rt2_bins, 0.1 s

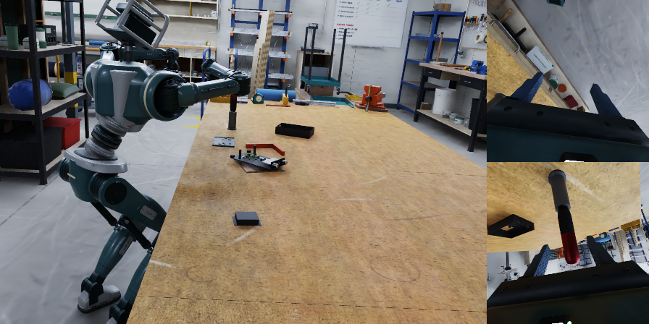R 605 25 195, 77 14 -62, -17 98 0, 70. L 441 269 143, 0 0 -100, 0 100 0, 92. Base. Camera -903 -1511 511, 70 65 -30, 70 -71 6

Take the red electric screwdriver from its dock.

0 128 128 127 128 128 128 92 128 128 128 128 128 128 42 128 128 128
